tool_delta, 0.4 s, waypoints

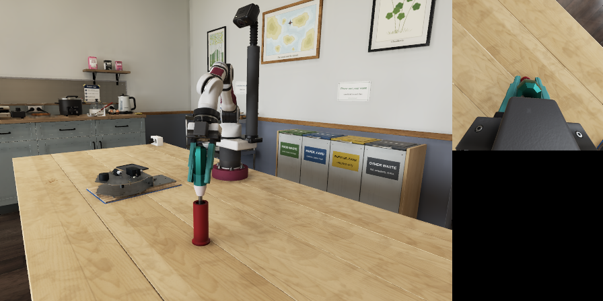R -65 202 680, -9 91 -40, -98 0 22, 31. Camera 377, 0 19 98, 100 -1 0

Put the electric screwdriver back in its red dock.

R488500524500500500469
